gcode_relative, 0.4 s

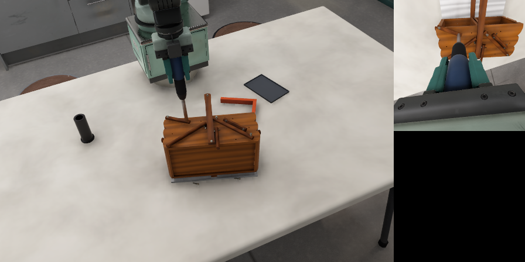R 454 -111 324, 10 1 -100, 21 98 3, 34. Camera 1240 -337 920, -67 22 -70, 39 92 -8

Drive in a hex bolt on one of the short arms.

G91 G1 X-0.7 Y-0.4 Z-3.2 A0.1 B-0.3 C0.0 S0.5
